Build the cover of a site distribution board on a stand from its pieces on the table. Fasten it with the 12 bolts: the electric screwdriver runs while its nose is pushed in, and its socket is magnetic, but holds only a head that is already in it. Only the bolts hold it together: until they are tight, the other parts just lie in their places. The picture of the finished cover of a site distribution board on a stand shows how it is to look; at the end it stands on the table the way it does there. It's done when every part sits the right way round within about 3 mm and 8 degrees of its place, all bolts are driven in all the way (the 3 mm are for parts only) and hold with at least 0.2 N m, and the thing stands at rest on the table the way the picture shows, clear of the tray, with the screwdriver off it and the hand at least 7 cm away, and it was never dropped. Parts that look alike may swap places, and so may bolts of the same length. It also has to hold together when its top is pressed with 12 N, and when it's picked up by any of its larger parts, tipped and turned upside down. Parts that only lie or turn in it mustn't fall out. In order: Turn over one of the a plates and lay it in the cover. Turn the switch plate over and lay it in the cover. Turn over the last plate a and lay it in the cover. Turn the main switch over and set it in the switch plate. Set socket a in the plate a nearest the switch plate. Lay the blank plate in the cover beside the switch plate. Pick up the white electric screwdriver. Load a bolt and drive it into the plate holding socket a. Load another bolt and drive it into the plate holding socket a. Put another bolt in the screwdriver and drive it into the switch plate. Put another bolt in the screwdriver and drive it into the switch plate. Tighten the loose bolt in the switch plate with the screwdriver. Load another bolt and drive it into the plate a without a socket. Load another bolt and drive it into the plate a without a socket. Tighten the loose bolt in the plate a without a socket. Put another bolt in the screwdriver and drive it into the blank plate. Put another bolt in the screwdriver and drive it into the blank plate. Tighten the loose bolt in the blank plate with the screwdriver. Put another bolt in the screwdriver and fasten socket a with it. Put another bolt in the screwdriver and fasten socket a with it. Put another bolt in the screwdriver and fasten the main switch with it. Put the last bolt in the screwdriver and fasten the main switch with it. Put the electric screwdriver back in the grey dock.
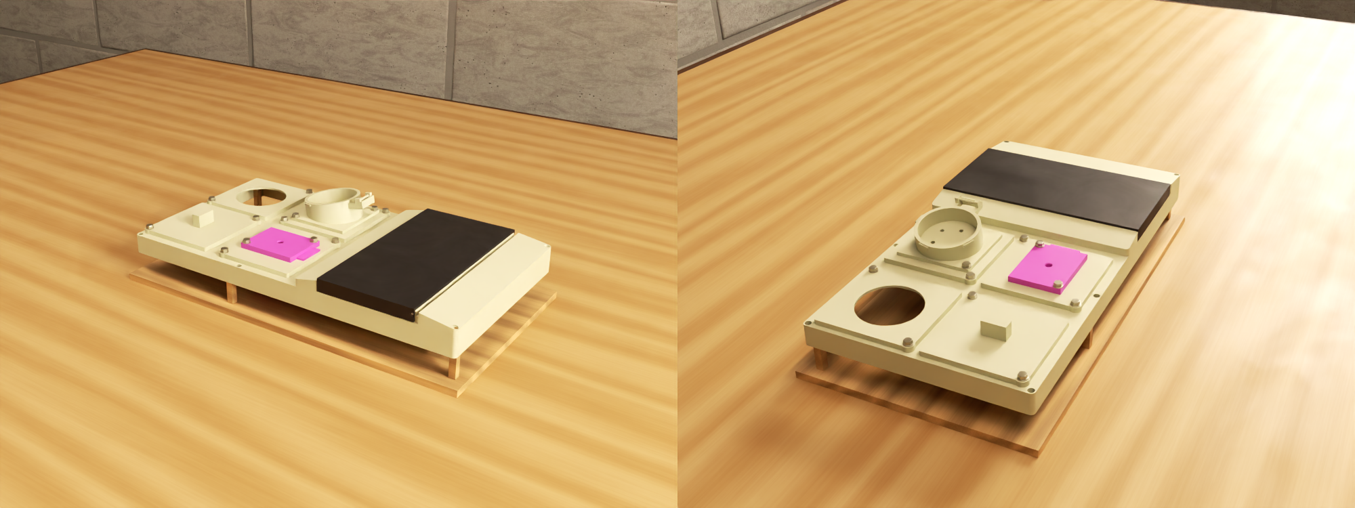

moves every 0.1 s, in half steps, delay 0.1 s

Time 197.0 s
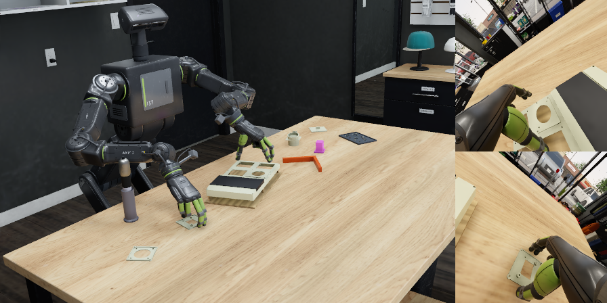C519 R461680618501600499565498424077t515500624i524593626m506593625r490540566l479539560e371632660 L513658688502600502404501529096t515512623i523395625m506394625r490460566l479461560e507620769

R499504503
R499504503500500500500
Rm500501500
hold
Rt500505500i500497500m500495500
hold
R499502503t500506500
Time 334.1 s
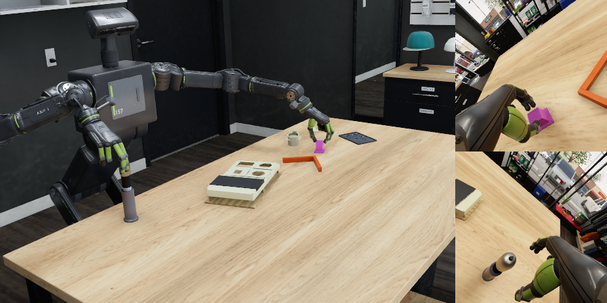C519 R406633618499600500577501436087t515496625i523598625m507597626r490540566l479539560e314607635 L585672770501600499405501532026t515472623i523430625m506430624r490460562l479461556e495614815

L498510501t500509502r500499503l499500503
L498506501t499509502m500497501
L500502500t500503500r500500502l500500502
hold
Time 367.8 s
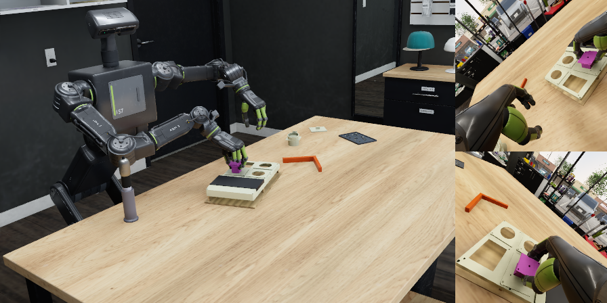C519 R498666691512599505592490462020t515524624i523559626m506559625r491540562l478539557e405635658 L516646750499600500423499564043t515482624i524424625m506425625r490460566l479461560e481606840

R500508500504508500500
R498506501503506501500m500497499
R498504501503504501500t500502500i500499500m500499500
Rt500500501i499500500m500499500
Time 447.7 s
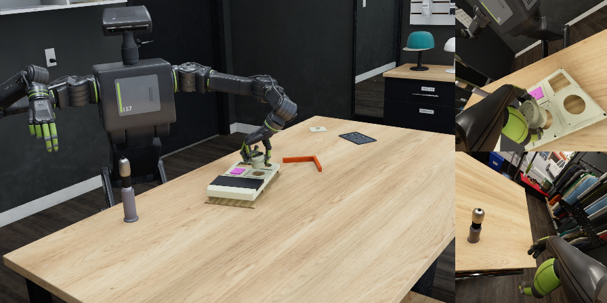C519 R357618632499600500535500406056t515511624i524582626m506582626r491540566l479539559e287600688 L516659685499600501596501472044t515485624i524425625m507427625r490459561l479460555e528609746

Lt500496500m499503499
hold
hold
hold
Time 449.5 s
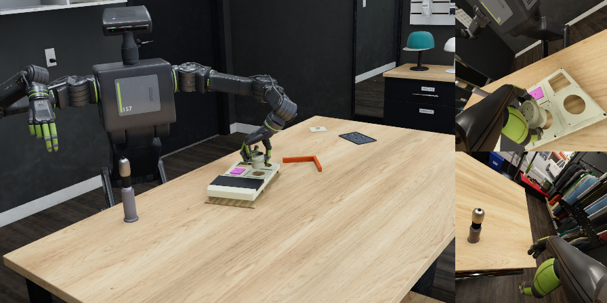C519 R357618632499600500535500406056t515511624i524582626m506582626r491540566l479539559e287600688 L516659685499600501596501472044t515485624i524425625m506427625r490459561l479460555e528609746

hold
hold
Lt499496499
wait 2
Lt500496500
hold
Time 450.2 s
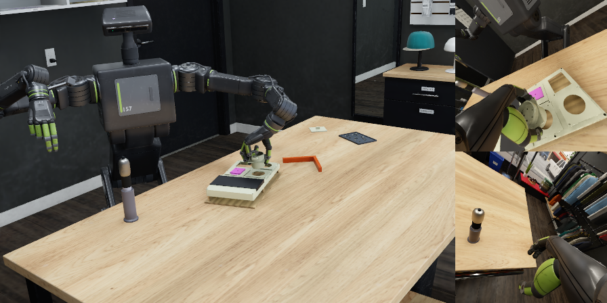C519 R357618632499600500535500406056t515511624i524582626m506582626r491540566l479539559e287600688 L516659685499600501596501472044t515485624i524425625m506427625r490459561l479460555e528609746

hold
Lm501502500
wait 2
Lm500503499
hold
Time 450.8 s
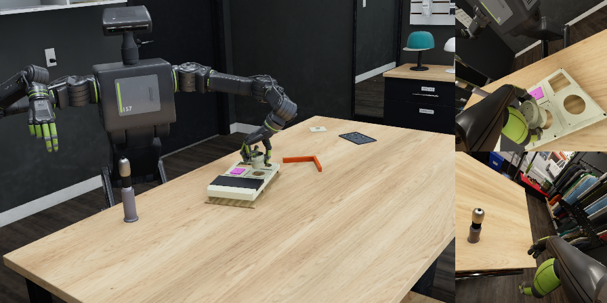C519 R357618632499600500535500406056t515511624i524582626m506582626r491540566l479539559e287600688 L516659685499600501596501472044t515485624i524425625m507427626r490459561l479460555e528609746

hold
Lt501496500
hold
hold
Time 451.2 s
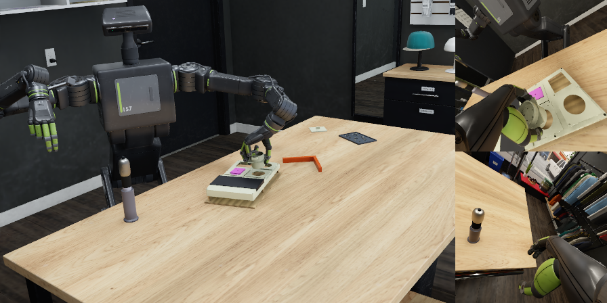C519 R357618632499600500535500406056t515511624i524582626m506582626r491540566l479539559e287600688 L516659685499600501596501472044t515485624i524425625m507427625r490459561l479460555e528609746

hold
hold
hold
hold
hold
Lt500496500
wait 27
L499500503498500501500
L498504504496500500500
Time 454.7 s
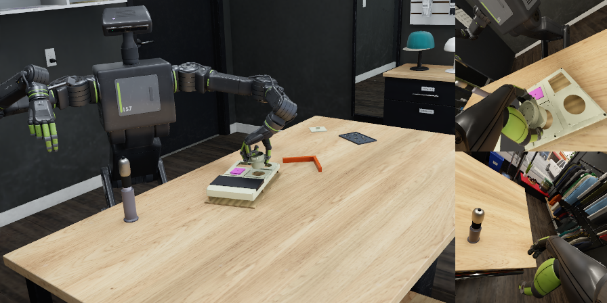C519 R357618632499600500535500406056t515511624i524582626m506582626r491540566l479539559e287600688 L516659685499600501596501472044t515485624i524425625m507427625r490459561l479460555e528609746

L499508506492500498500
L500514507489500497500
L499518506486500497500
L499518506487500498500
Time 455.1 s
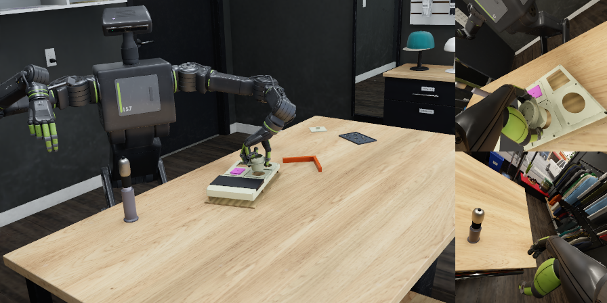C519 R357618632499600500535500406056t515511624i524582626m506582626r491540566l479539559e287600688 L516662685501600495596498472044t515485624i524425625m507427625r490459561l479460555e529610750

L499514506492500498500
L500508504
L501504502497500499500
L500502500
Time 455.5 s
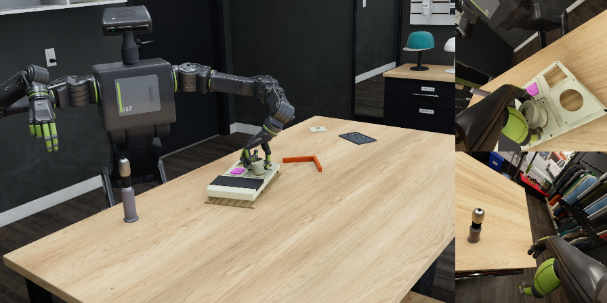C519 R357618632499600500535500406056t515511624i524582626m506582626r491540566l479539559e287600688 L516666686502599489596495473044t515485624i524425625m507427625r490459561l479460555e530611754

L499502503
hold
hold
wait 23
L497498499502500499500
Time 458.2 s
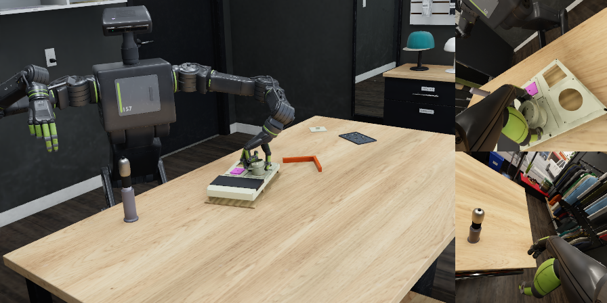C519 R357618632499600500535500406056t515511624i524582626m506582626r491540566l479539559e287600688 L516666686502599489596495473044t515485624i524425625m507427625r490459561l479460555e530612754

L496498498
L496500498501502502500
L497502499499500506500
L499506503495500510500t500495500i500503500e501500506
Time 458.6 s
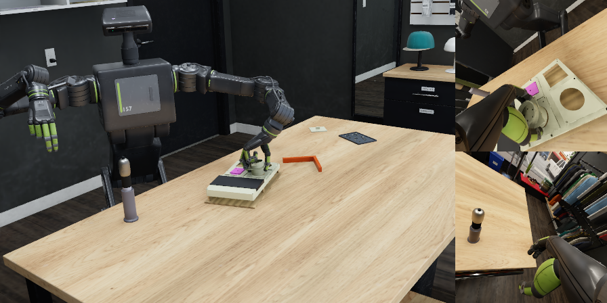C519 R357618632499600500535500406056t515511624i524582626m506582626r491540566l479539559e287600688 L516667685501599490596496472042t515484624i524426625m507428625r490459561l479460555e529612753

L502510503492500514500
L501506502494500509500
L499500503t500495499i499503500m500503500
hold
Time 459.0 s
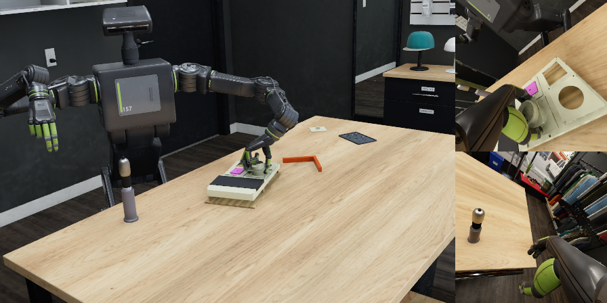C519 R357618632499600500535500406056t515511624i524582626m506582626r491540566l479539559e287600688 L516668685494599485596501472039t515482625i524427625m507429625r490459561l479460555e530613754

Lt500496499
hold
Lt500495500
hold
Li500502500
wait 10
Lm499502499
hold
hold
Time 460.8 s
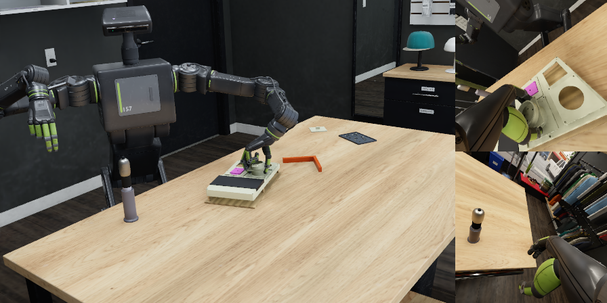C519 R357618632499600500535500406056t515511624i524582626m506582626r491540566l479539559e287600688 L516668685494599485596501472039t515483625i524428626m507429625r490459561l479460555e530613754

hold
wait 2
L499498503499500503500
L501498502497500507500
L502496503494498509500
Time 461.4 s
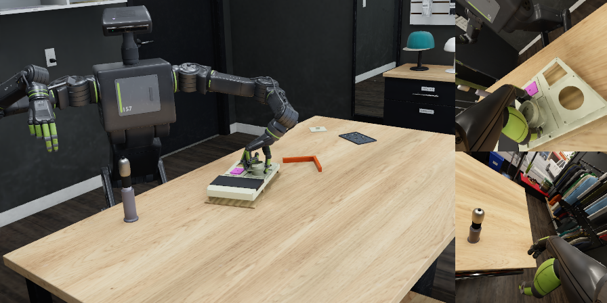C519 R357618632499600500535500406056t515511624i524582626m506582626r491540566l479539559e287600688 L516668685493599485596503472039t515483625i524428626m506430625r490459561l479460555e530613754

L502496503492498510500t499496500
L501496502494500509500t500497500i500501500m500501500
Lt500499500i500501500m500501500
Lt500502500i500498500m500498500
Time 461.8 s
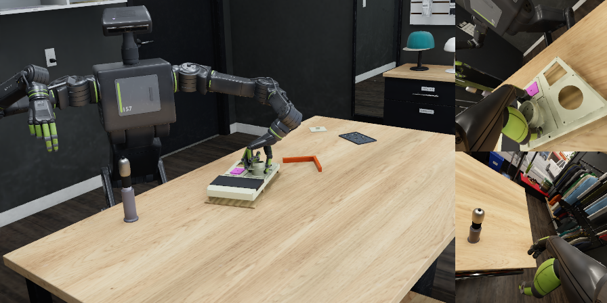C519 R357618632499600500535500406056t515511624i524582626m506582626r491540566l479539559e287600688 L516668685487597480596507473039t515483625i524428626m506429625r490459561l479460555e530613756

Lt500503500i500497500m500497500
hold
hold
Lt501503500i500498500m500498500
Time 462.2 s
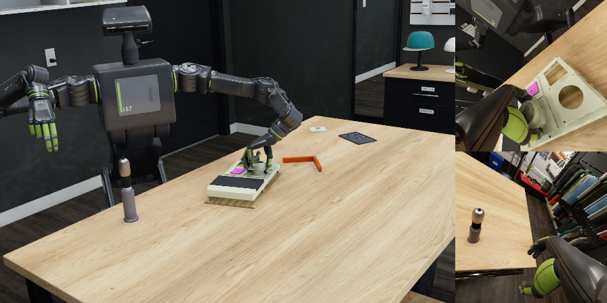C519 R357618632499600500535500406056t515511624i524582626m506582626r491540566l479539559e287600688 L516668685487597480596507473045t515485625i524425626m506426625r490459561l479460555e530613756

hold
Lm500498500
hold
Lt500503500i500497500m500496500r500500502l500500501
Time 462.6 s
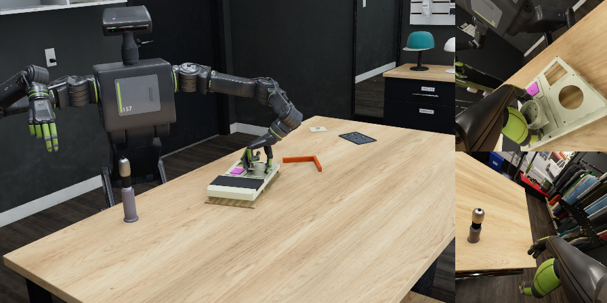C519 R357618632499600500535500406056t515511624i524582626m506582626r491540566l479539559e287600688 L516668685487597480596507473049t515488625i524423626m506424625r490459561l479460555e530613756

Lr500501503l500501502
Lt500503499i500496500m500496500l500501503
Lr500501503l500501503
Lt500501500i500497500m500497500
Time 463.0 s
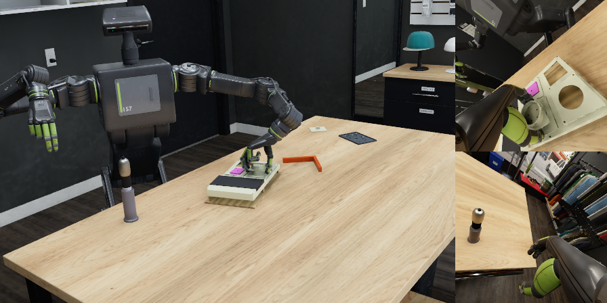C519 R357618632499600500535500406056t515511624i524582626m506582626r491540566l479539559e287600688 L516668685487597480596507473056t515491624i524420626m506420625r490460564l479461558e530613756

Lt500500501r500500502
Li500497500m500497500
Lt500499500
Lt500503500i500495500m500494500
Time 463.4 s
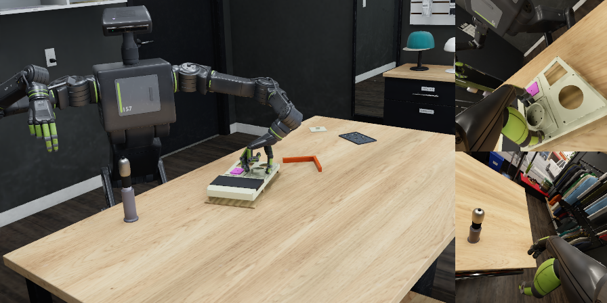C519 R357618632499600500535500406056t515511624i524582626m506582626r491540566l479539559e287600688 L516668685487597480596507473059t515491625i524417626m506417625r490460566l479461559e530613756

Lm500495500
hold
hold
hold
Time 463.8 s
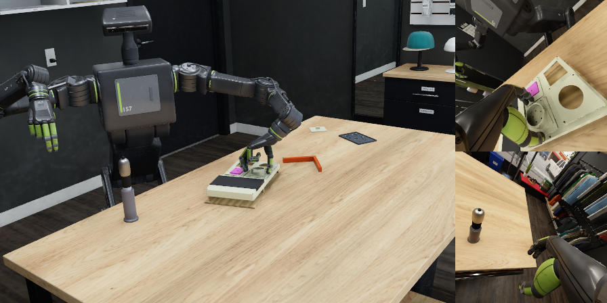C519 R357618632499600500535500406056t515511624i524582626m506582626r491540566l479539559e287600688 L516668685487597480596507473067t515494625i524412626m506412625r490460566l479461559e530613756

L499496503
L499492503
L498486501
L500480500t500505500i500495500m500496500
L499468503
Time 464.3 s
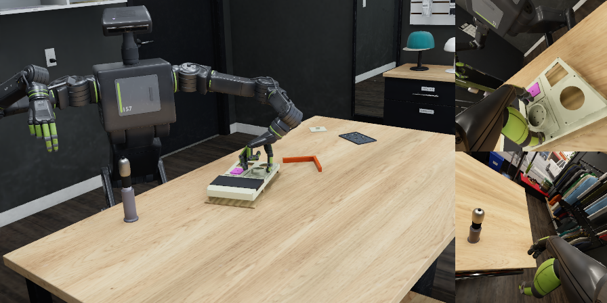C519 R357618632499600500535500406056t515511624i524582626m506582626r491540566l479539559e287600688 L516665685487597480596507473069t515495625i524411626m506411625r490460566l479461559e530613756

L499460503
L498460501
L499466503
L499472503
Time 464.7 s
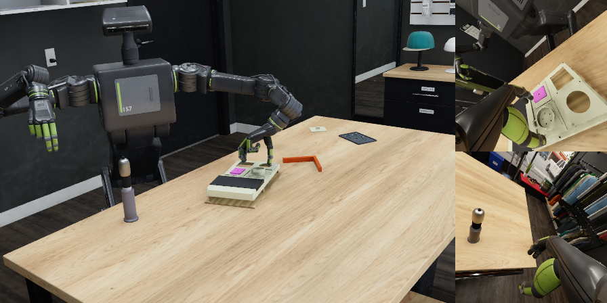C519 R357618632499600500535500406056t515511624i524582626m506582626r491540566l479539559e287600688 L516657686487597480596507473076t515499625i524408626m506408625r490460566l479461559e531610757

L499482503
hold
hold
hold
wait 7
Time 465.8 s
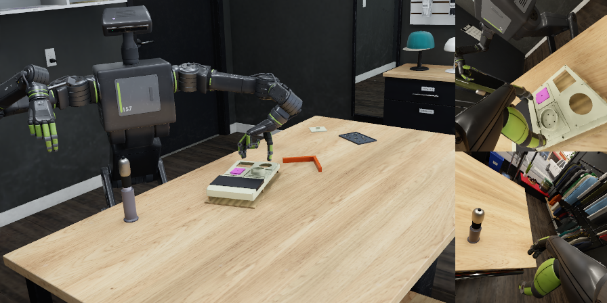C519 R357618632499600500535500406056t515511624i524582626m506582626r491540566l479539559e287600688 L516655686487597480596507473076t515499625i524408626m506408625r490460566l479461559e531610757

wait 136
Lt500502500i499498500m500507499
Lt500506500i496493500m499527490
Lt500510499i494489499m499541471
Lt500511498i493490498m500538459
Lm502521462
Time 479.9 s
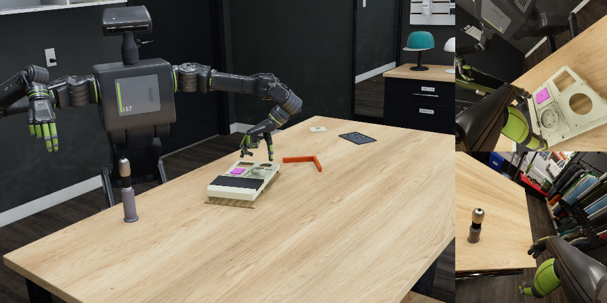C519 R357618632499600500535500406056t515511624i524582626m506582626r491540566l479539559e287600688 L516655686487597481596507473071t515509624i518396625m505450597r490460566l479461559e531610757

Lm501507478
hold
Lm500500497
hold
hold
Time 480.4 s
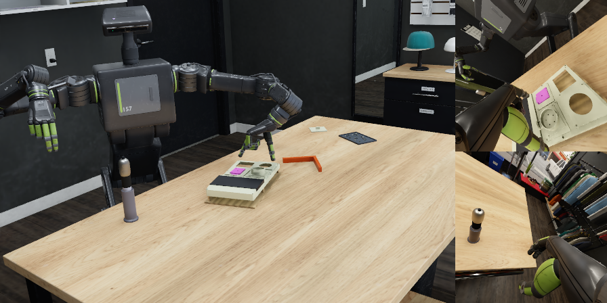C519 R357618632499600500535500406056t515511624i524582626m506582626r491540566l479539559e287600688 L516655686487597480596507473072t515512623i516395624m506456574r490460566l479461559e531610757

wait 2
L506498506500496500500
L516500511501488502500t500497501i500501500
L536502520504476502500t500483502i500511502
L554504530507464500500t500484501i500512501
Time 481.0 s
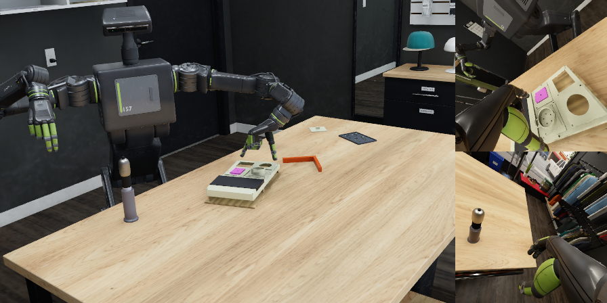C519 R357618632499600500535500406056t515511624i524582626m506582626r491540566l479539559e287600688 L520656688488597481598509482065t515507624i516398625m506456574r490460566l479461559e531610760

L571508539507454500500t500488500i500515501e509486553
L581510544510446501500t500492499i500511500
L589510546511440503500t500496500i500506500m500500499r500500499
L587512543510440501500t500494500i500505500m500500497r500500497l500499498
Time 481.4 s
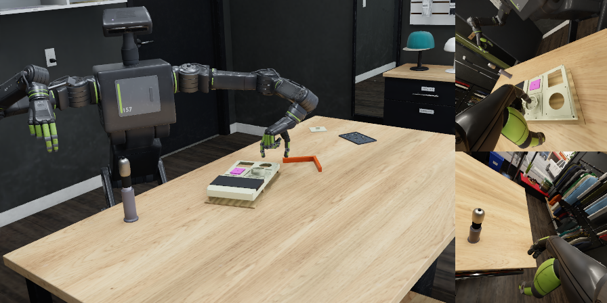C519 R357618632499600500535500406056t515511624i524582626m506582626r491540566l479539559e287601687 L538658697494599485597510522042t515492624i516414625m506456574r490460566l479461559e533607772

L587512543510442501500t500495500i500505500l500500497
L587510545510444501500m500500497r500500497
L585510546510444501500t500501500i500499500m500500502r500500502l500500502
L585514546510442501500m500500503r500500502l500500502
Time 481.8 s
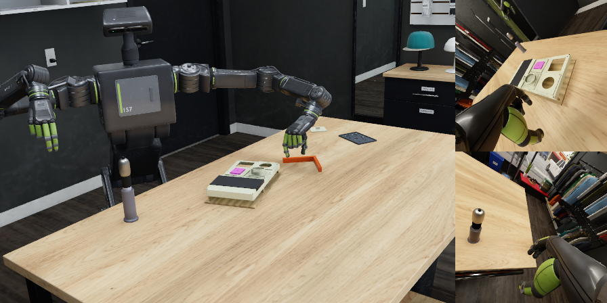C519 R357618632499600500535500406056t515511624i524582626m506582626r491540566l479539559e287601687 L557661707498600491578507562036t515488624i516418626m506456571r490460563l479461557e532606780

L583512543510444501500
L575510538509450499500r500500502l500500501
L560506529507462500500e499492503
L537506517504476500500
